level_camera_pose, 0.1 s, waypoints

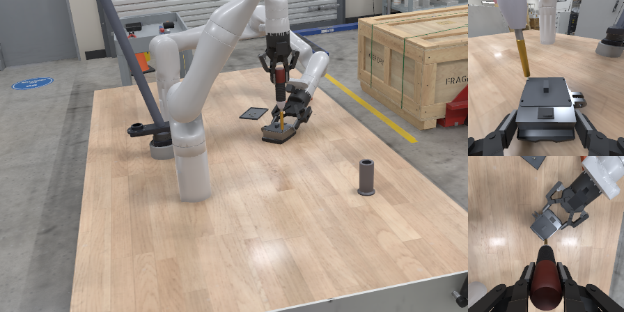R 105 515 1731, 0 100 0, 98 0 19, 33. L 118 718 1813, -50 46 -73, -82 0 57, 77. Camera 753, -4 41 91, 100 9 0
R526629683500600500598500519033 L530680703450546427418500557077

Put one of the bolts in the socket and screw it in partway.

R526629683500600500598500520024 L530680703450547427418500557069
